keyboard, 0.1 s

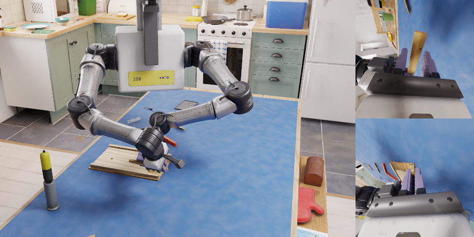R -57 730 1202, 20 85 49, -32 53 -79, 6. L -126 730 1244, -33 53 -78, 20 85 49, 34. Base. Camera 877, 0 41 91, 100 0 0

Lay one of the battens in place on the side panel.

R> x6 L> x31
